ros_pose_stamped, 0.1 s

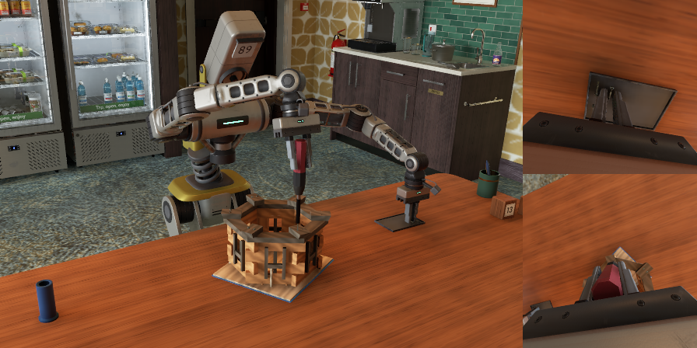R 599 -71 368, 30 -3 -95, -12 -99 0, 30. L 435 528 15, 1 0 -100, -5 -100 0, 12. Base. Camera 1688 -858 827, -80 49 -34, 52 85 1
right_pose: {position: {x: 0.5992, y: -0.0709, z: 0.3676}, orientation: {x: 0.987, y: -0.057, z: 0.151, w: 0.007}}
right_gripper: {position: 0.0296}
left_pose: {position: {x: 0.4354, y: 0.5280, z: 0.0151}, orientation: {x: -1.000, y: 0.025, z: -0.003, w: 0.000}}
left_gripper: {position: 0.0116}
base: {forward: 0.0000, left: 0.0000, turn_left: 0.000}

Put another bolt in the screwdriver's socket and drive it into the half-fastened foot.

right_pose: {position: {x: 0.5996, y: -0.0710, z: 0.3690}, orientation: {x: 0.984, y: -0.090, z: 0.151, w: 0.012}}
right_gripper: {position: 0.0000}
left_pose: {position: {x: 0.4354, y: 0.5281, z: 0.0131}, orientation: {x: -1.000, y: 0.025, z: -0.003, w: -0.001}}
base: {forward: 0.0001, left: 0.0000, turn_left: 0.000}
